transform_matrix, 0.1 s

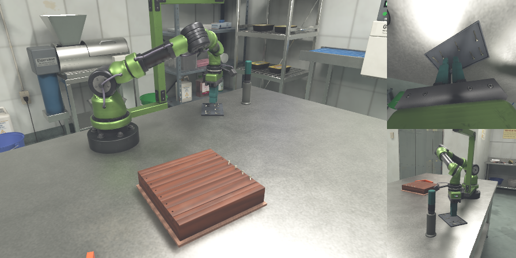R -25 483 44, -2 -1 -100, 49 -87 0, 11. Camera 847 -312 432, -72 56 -41, 62 78 -2
matrix: 0.873 0.487 -0.016 -0.025 0.487 -0.873 -0.011 0.483 -0.020 0.002 -1.000 0.044; gripper: 0.011

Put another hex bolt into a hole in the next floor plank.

matrix: 0.761 0.649 -0.001 -0.041 0.649 -0.761 -0.004 0.493 -0.003 0.002 -1.000 0.042
